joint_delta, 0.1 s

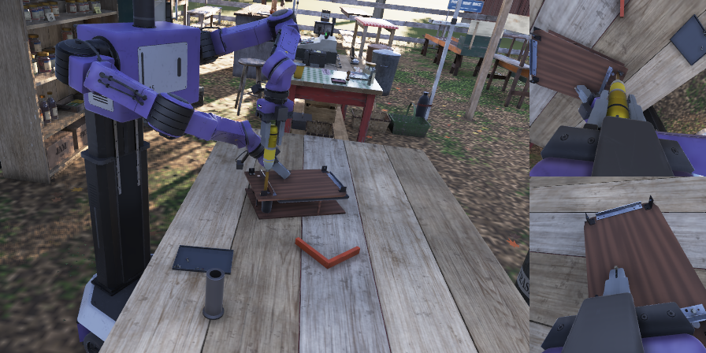R joints 77 -4 68 85 -140 -54 95, 465 220 92, 54 52 -67, 69 -72 0, 2. L joints 115 28 66 101 -44 -89 63, 479 75 256, 1 0 -100, -48 -88 0, 34. Torso joints 781. Base. Camera 1014 -883 685, -44 78 -45, 84 53 10

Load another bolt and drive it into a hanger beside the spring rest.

R500499499496504504496498 L494501499499495505497467 B500500500
